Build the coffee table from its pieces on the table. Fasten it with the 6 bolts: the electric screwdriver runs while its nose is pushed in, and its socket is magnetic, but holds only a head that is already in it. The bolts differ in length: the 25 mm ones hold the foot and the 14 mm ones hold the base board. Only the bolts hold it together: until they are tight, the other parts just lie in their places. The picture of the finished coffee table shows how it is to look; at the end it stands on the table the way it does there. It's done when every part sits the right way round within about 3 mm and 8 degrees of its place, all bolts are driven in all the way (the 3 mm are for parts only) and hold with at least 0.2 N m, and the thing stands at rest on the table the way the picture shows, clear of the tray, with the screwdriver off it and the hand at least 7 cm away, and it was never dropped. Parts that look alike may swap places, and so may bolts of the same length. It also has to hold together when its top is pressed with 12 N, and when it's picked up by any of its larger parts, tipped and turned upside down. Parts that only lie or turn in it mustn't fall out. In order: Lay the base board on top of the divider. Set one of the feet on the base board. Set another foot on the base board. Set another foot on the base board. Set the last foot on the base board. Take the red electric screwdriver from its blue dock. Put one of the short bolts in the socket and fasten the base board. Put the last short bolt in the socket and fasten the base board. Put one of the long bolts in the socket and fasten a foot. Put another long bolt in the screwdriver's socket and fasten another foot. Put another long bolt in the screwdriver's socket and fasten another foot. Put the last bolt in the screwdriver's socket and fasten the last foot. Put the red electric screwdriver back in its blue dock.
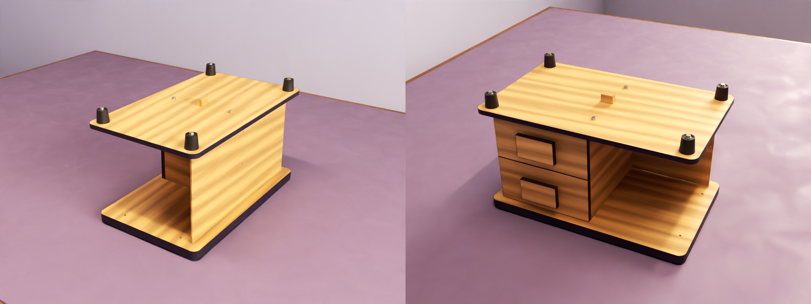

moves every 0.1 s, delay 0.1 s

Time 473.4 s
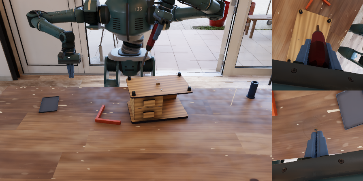C532 R416649523502598482401499485002e358586580 L521588507464593491478500597031e602565545

R538479492492454498500 L463508508499509509500e490511488
R538483490489454495500e504496488 L463511508499509509500
R538487489487454492500 L463513508500508509500
R537489488484456488500 L466509507499507508500
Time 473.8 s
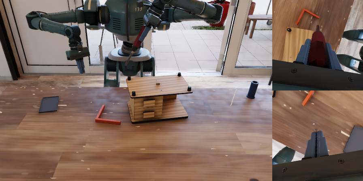C532 R433641520519596478431497428002e360585573 L505592511452588495491500600031e598569540

R537495489484457485500 L471510506500506507500
R537495489484458482500 L479506503500504505500
R538495489485461481500 L487504501500503503500
R535495490488466481500 L491505501
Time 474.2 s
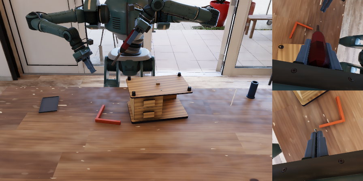C532 R449637515552583480486485402002e361586571 L493596513444583499499500600031e593572536

R529496492491472484500 L492509501
R519497495494480488500e508509484 L492511500
R511498498496487493500 L494509500
R505499499498494497500 L497504500
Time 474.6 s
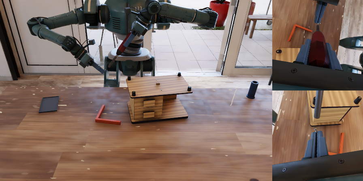C532 R461636512574567497522471407002e365592563 L489599513443582500501501600031e590574534

R502500500499498499500 L499500500500500501500
R500500500
hold
hold
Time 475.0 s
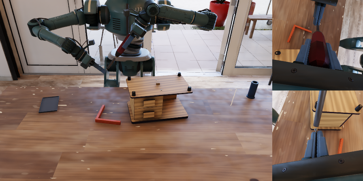C532 R463635512577564500526469409002e365592562 L488601513442582500501500600031e590575533

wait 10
R501499501
R502499501
R503498501
R503497501
